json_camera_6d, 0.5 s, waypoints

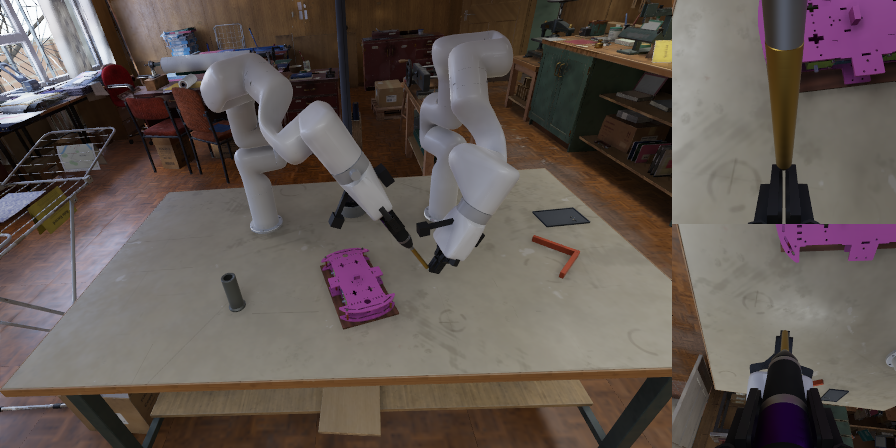R 121 -10 773, 58 63 52, -21 -49 84, 31. L 253 99 869, -38 80 48, -14 -56 82, 2. Camera 724, -8 -83 -55
{"right": {"position": [0.121, -0.010, 0.773], "rotation": [-0.789, 0.596, 0.152, -0.211, -0.494, 0.843], "gripper": 0.031}, "left": {"position": [0.253, 0.099, 0.869], "rotation": [-0.915, -0.240, -0.324, -0.144, -0.557, 0.818], "gripper": 0.002}}

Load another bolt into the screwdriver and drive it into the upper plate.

{"right": {"position": [0.121, -0.010, 0.772], "rotation": [-0.568, 0.766, -0.300, -0.580, -0.114, 0.806], "gripper": 0.000}, "left": {"position": [0.254, 0.100, 0.868], "rotation": [-0.914, -0.242, -0.325, -0.143, -0.557, 0.818], "gripper": 0.000}}
